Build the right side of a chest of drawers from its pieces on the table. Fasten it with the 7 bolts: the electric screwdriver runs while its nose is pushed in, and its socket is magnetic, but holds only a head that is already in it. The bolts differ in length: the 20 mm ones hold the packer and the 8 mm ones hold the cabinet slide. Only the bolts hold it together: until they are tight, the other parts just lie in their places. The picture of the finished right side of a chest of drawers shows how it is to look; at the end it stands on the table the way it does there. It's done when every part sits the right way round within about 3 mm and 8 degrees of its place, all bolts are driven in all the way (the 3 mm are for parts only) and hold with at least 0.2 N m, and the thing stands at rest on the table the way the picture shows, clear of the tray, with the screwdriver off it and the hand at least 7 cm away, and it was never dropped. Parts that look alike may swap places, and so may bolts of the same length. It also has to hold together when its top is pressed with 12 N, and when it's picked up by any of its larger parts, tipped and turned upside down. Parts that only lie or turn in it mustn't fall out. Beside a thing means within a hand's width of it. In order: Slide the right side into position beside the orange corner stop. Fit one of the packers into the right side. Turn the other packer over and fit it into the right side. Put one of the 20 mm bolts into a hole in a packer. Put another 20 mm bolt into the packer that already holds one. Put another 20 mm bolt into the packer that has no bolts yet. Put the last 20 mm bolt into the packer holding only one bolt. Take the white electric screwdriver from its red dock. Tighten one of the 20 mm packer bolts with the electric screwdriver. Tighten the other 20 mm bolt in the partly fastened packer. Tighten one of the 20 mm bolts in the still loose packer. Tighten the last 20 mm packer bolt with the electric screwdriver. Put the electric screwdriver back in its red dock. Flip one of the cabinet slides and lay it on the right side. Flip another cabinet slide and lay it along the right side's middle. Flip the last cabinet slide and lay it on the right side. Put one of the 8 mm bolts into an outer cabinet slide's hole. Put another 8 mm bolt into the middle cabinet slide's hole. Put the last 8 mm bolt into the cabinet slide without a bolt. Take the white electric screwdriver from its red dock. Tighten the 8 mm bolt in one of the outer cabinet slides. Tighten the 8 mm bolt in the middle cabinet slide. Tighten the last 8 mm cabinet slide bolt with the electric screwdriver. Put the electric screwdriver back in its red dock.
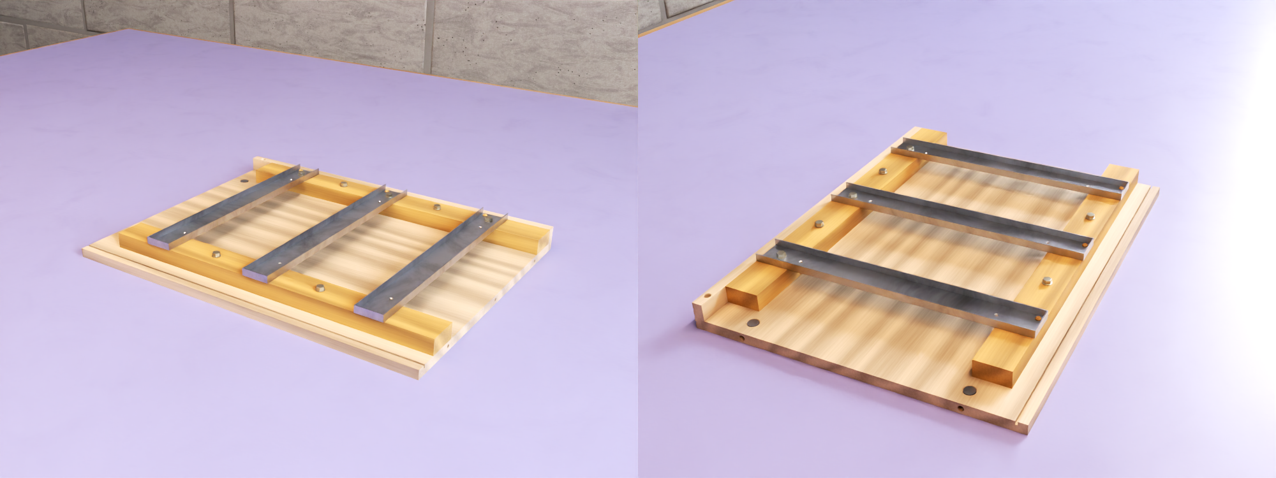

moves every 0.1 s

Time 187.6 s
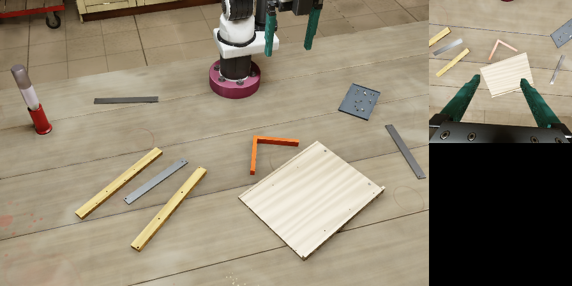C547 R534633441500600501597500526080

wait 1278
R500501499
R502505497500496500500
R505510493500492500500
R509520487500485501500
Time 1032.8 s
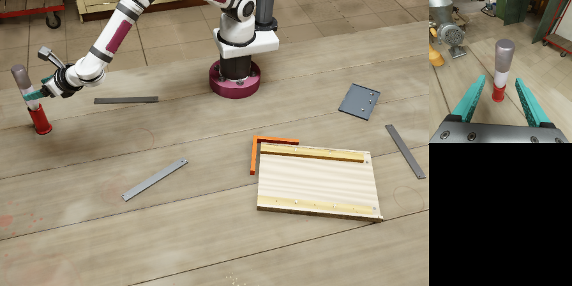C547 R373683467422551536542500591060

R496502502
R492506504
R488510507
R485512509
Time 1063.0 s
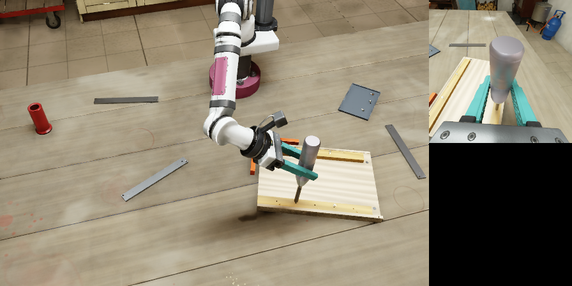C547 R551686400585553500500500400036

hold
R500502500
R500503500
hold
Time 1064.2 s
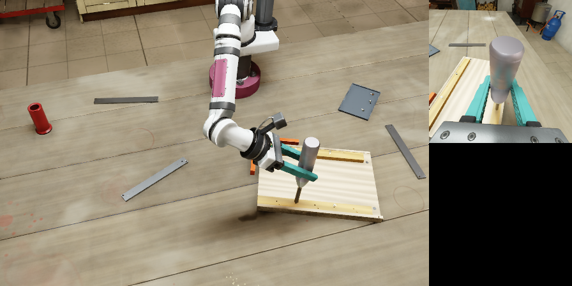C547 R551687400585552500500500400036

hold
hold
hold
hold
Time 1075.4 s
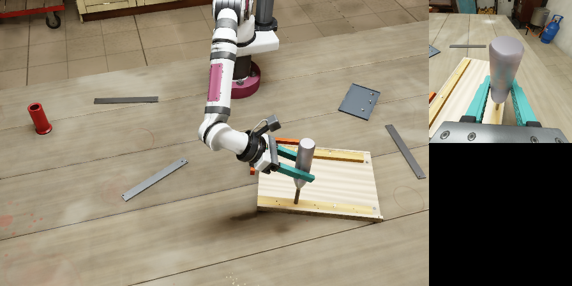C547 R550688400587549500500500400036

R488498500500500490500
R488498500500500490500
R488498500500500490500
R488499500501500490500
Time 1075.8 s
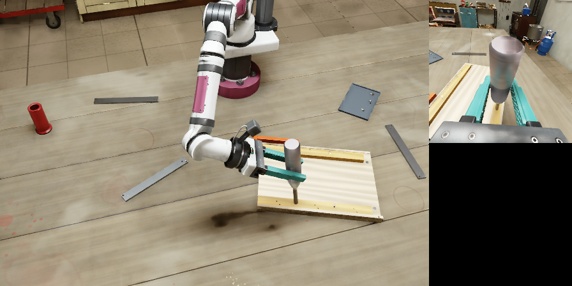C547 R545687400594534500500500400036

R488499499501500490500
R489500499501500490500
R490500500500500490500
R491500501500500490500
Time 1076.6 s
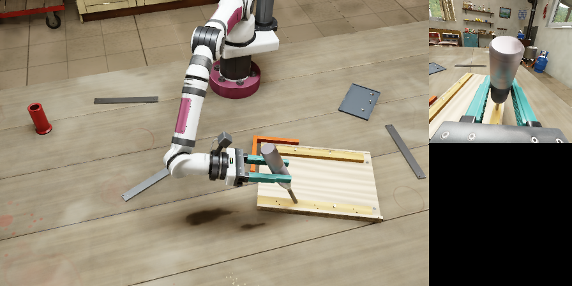C547 R537688400599512500500501400036

R499499500
R500497500500500498500
R500497500
R499497500
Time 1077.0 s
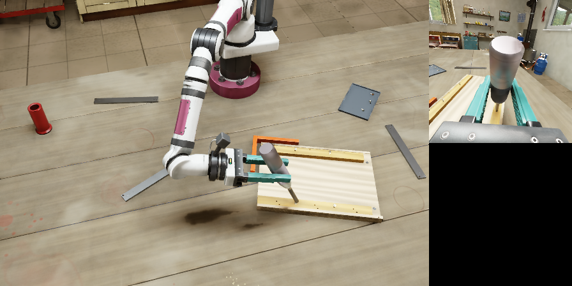C547 R537687400600510500500501400036

hold
hold
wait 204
R500498500
R500497500
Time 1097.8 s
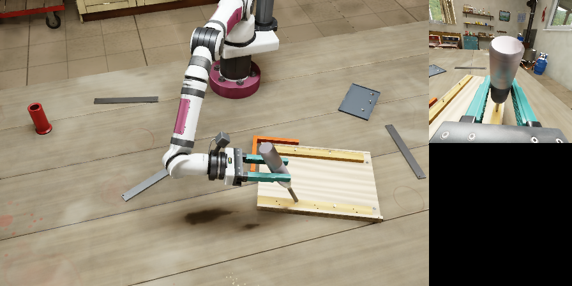C547 R537686400600510500500501400036

R500494500
R500491500
R502489500500500501500
R506488500500500502500
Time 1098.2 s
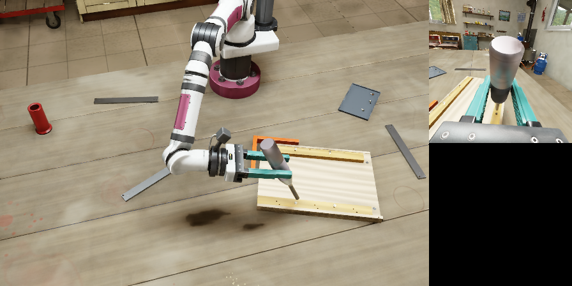C547 R538683400599511500500501400036

R516490499500500505500
R525493498500499509500
R536496497500499513500
R544497496500500516500
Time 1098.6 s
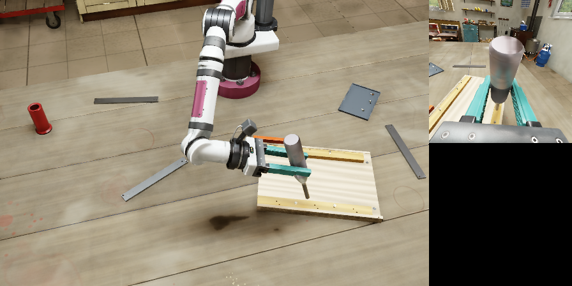C547 R550681399597525501501501400036

R549499496499501517500
R549502497499501516500
R544505498500500514500
R536506498500500512500
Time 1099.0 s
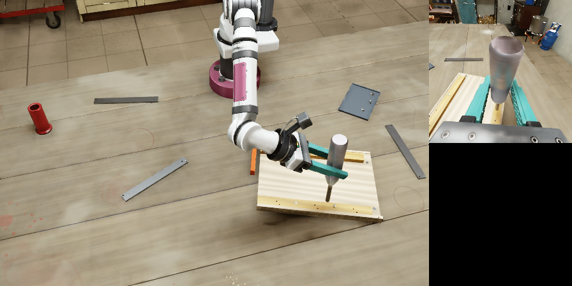C547 R569682398589546501501501400036

R525504498499500509500
R515503499499501505500
R506501499
R502500499
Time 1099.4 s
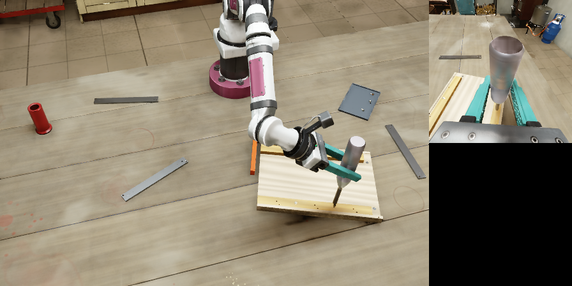C547 R574683397586552500500500400036

hold
hold
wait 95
R500501500
R500503500
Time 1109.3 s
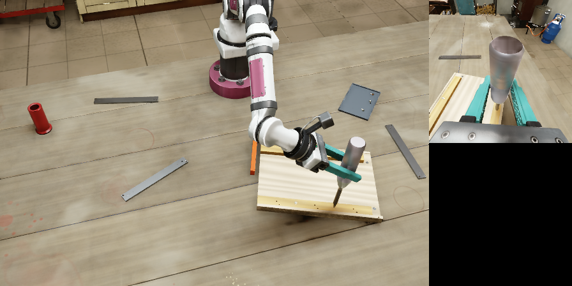C547 R575684397586551500500500400036

R501503500
hold
R500500500
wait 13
R500500500
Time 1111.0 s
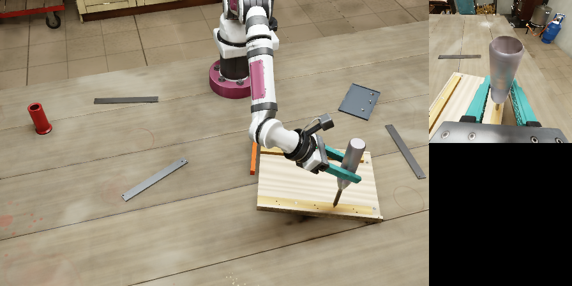C547 R575685397586551500500500400036

R500501500
R500501500
R500501500
hold
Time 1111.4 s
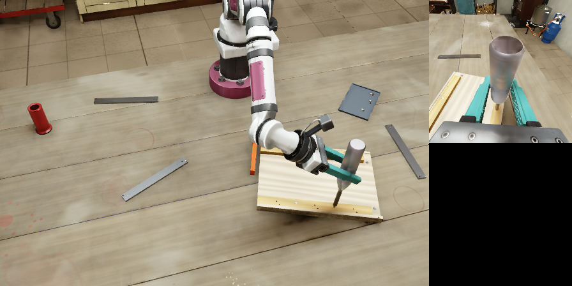C547 R575686397586551500500500400036

R500500500
R500500500
hold
R500501500
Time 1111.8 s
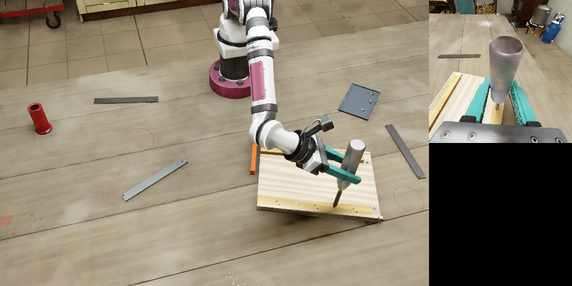C547 R575686397586551500500500400036

R500501500
R499501500
hold
R500501500
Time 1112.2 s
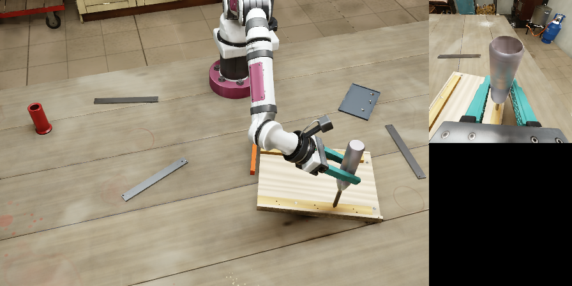C547 R575686397586551500500500400036

R500502500
hold
R500502500
R500502500
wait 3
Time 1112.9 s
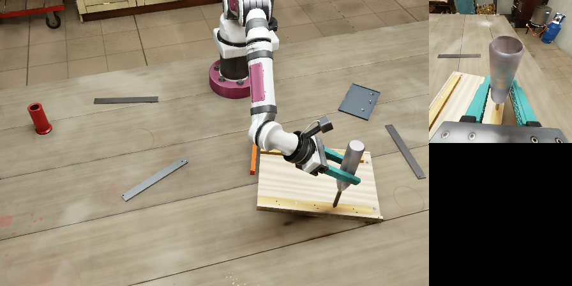C547 R575686397586551500500500400036

hold
hold
hold
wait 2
R500502500
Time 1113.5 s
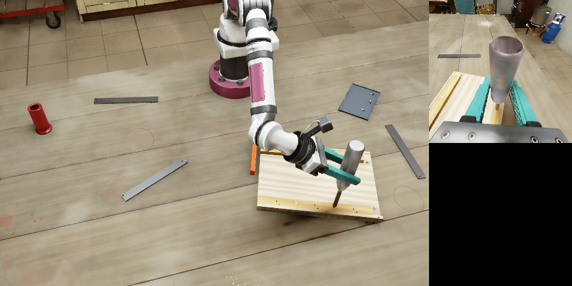C547 R575686397586551500500500400036

hold
hold
R500502500
hold
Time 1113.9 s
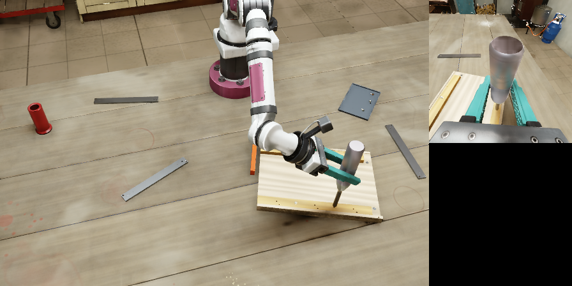C547 R575687397586551500500500400036

hold
R500502500
hold
R500502500
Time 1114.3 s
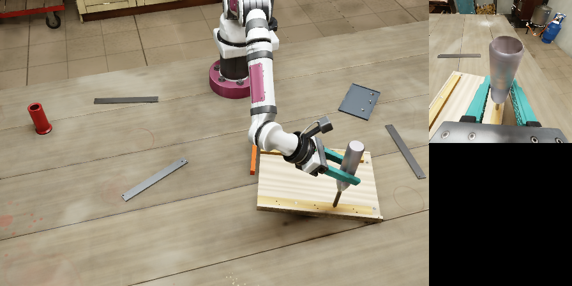C547 R575687397586551500500500400036

hold
hold
R500502500
hold
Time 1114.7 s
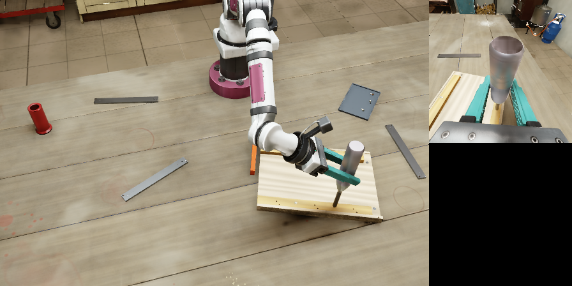C547 R575687397586551500500500400036

R500503500
hold
hold
hold
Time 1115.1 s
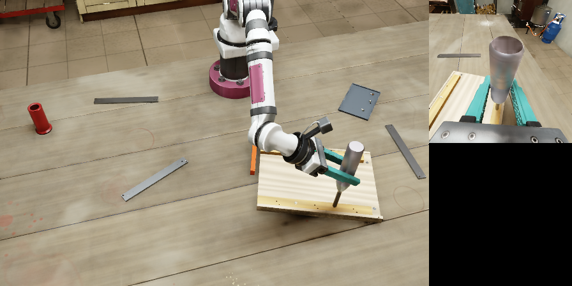C547 R575687397586551500500500400036

hold
hold
hold
R500502500
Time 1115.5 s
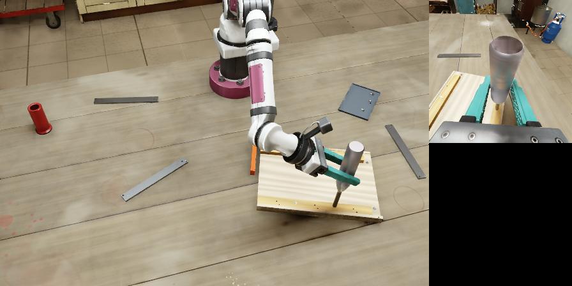C547 R575687397586551500500500400036

hold
hold
R500502500
R500503500
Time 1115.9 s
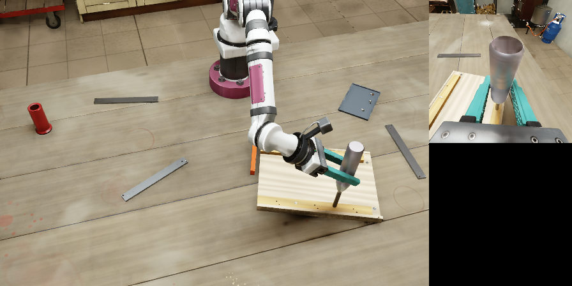C547 R575687397586551500500500400036

hold
hold
hold
hold
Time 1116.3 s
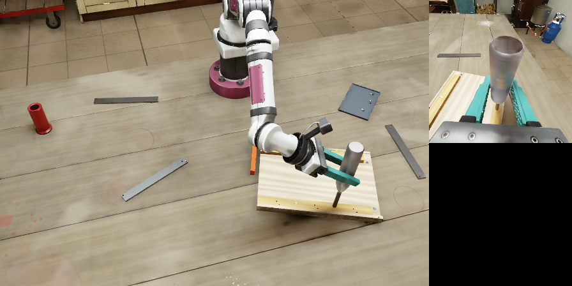C547 R575688397586551500500500400036

hold
hold
hold
hold
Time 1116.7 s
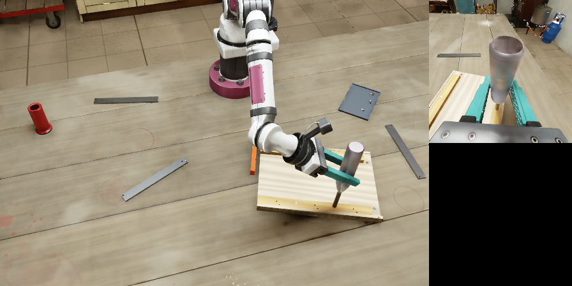C547 R575688397586551500500500400036

hold
R500502500
hold
R499503500
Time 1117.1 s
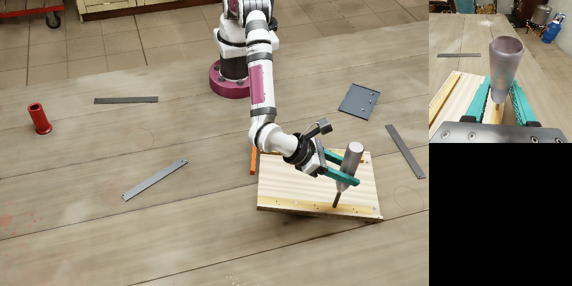C547 R575688397586551500500500400036

hold
hold
R500502499
R500503499
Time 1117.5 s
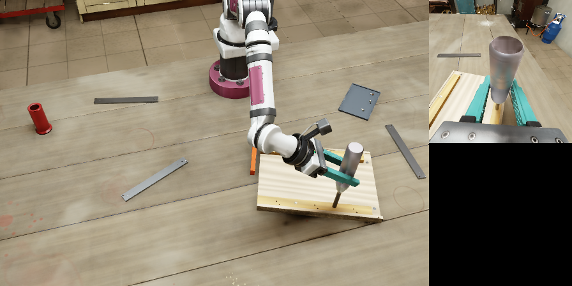C547 R575688397586551500500500400036

hold
hold
hold
hold
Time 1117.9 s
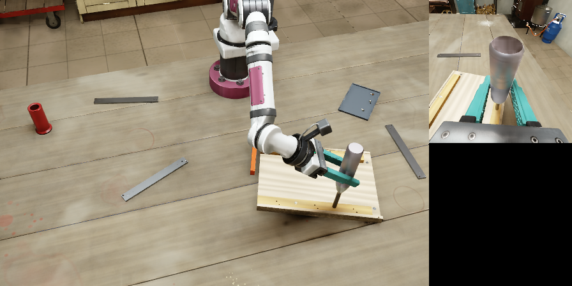C547 R575688397586551500500500400036

hold
R500503500
hold
hold
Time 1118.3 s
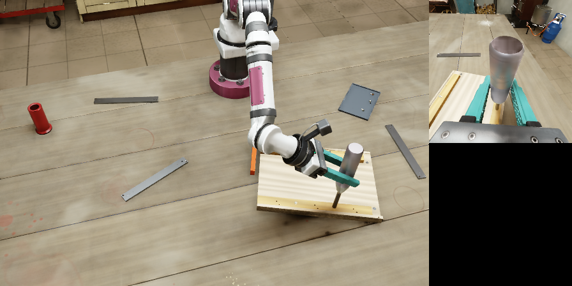C547 R575688397586551500500500400036

hold
hold
hold
hold
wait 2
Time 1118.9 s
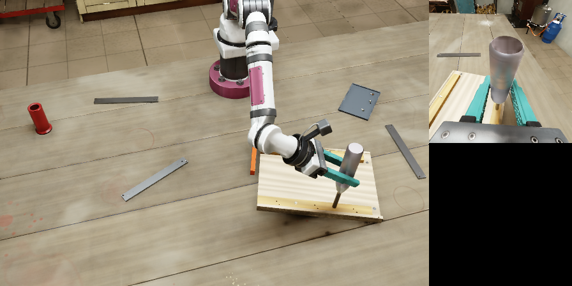C547 R575688397586551500500500400036

hold
hold
hold
hold
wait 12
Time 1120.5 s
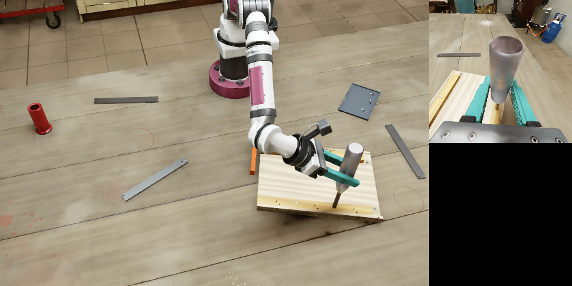C547 R575688397586551500500500400036

hold
hold
hold
hold
R500500500
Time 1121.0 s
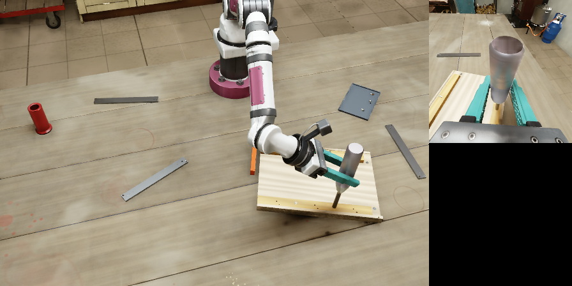C547 R575688397586551500500500400036

R500498500500500500500
R500498500
hold
hold
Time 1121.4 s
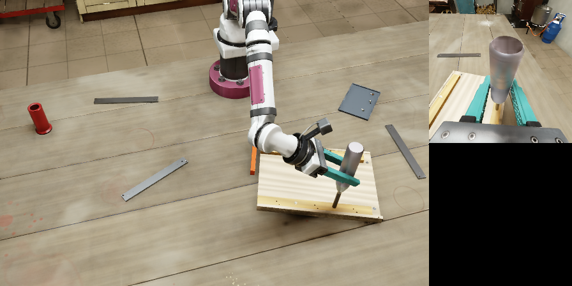C547 R575688397586551500500500400036

hold
hold
hold
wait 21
R498499500500500499500
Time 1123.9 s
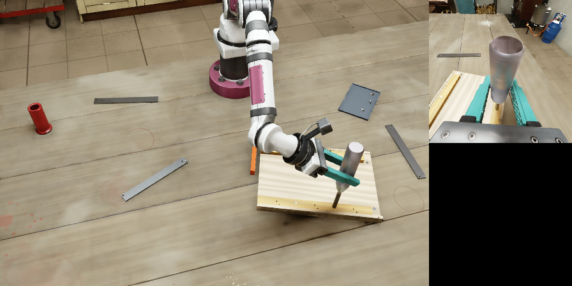C547 R575688397586551500500500400036

R496499500500500497500
R493498500500500494500
R490498500500500491500
R488497500500500490500
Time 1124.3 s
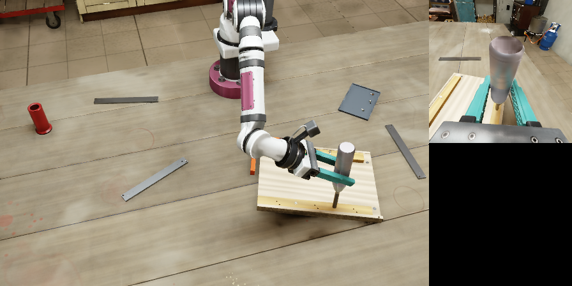C547 R571687397591542500500500400036

R488497500500500490500
R488498500500500490500
R488498500501500490500
R488499500501500490500
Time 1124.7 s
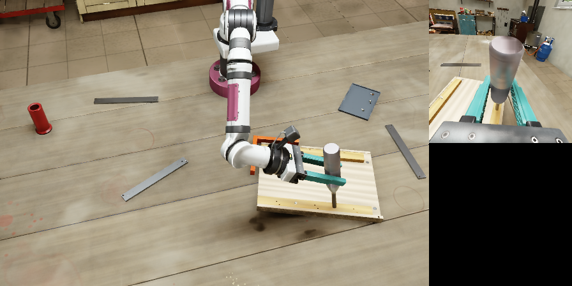C547 R567687397596528500500500400036

R488500500501499490500
R489501500500499490500
R490500500500500491500
R492500500500500492500
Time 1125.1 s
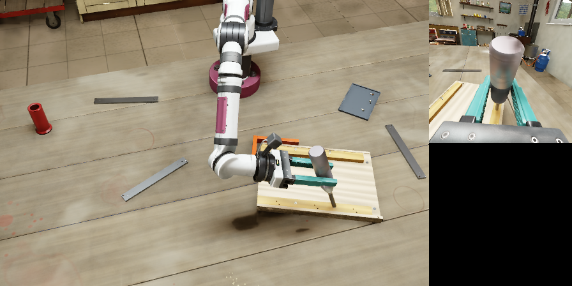C547 R562687397599515500500500400036

R494501500500500494500
R496501500500500496500
R497500501500500497500
R499498501
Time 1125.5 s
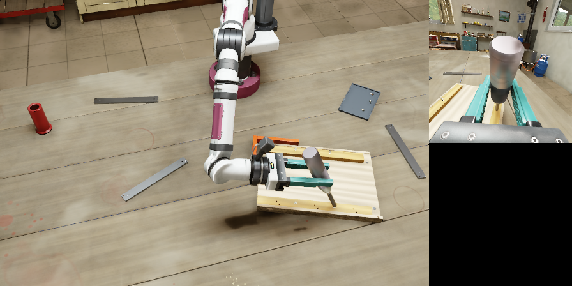C547 R560687397600509500500500400036

R499497500
R499497499
hold
R500498500
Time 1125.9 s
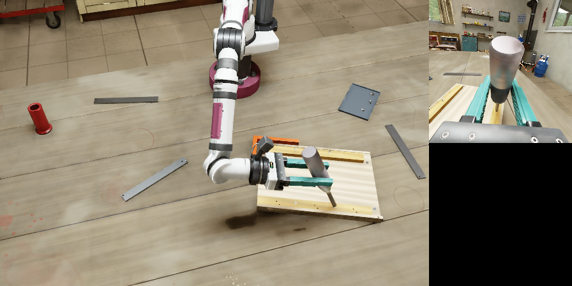C547 R560687397600509500500500400036

hold
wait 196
R500499500
R500497500
R501494500
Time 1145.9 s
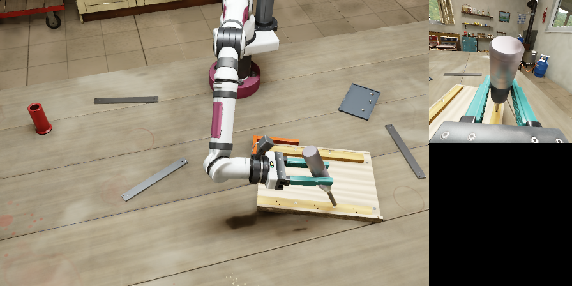C547 R560686397600509500500500400036

R501492500
R501491501
R502490504
R506490510500502502500
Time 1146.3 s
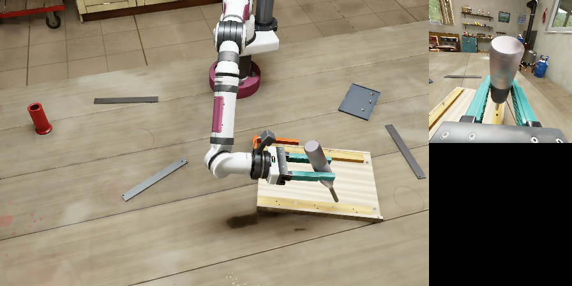C547 R561682398600509500500500400036

R511491517500503505500
R516492527501504508500
R521494537501505511500
R524497543502506513500
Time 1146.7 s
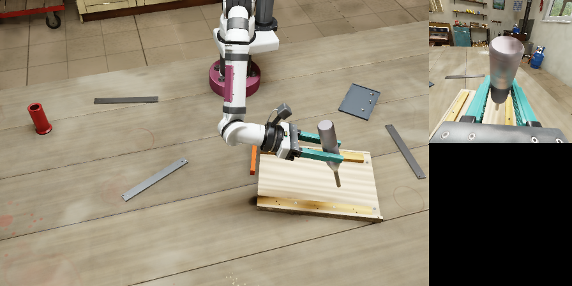C547 R568680410597522491491500400036

R524499546502506514500
R522501547502506514500
R519502548503507514500
R515504544503506513500
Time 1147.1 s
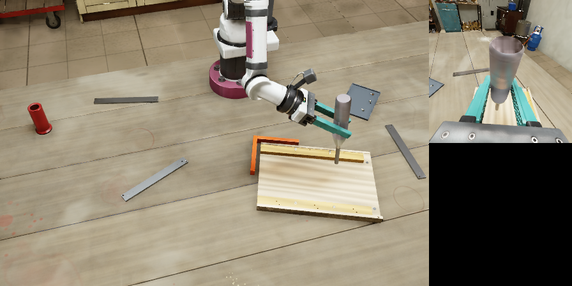C547 R577680430589541481480500402036

R512506538503505511500
R509506528503504508500
R505505518502503505500
R502502508501501503500
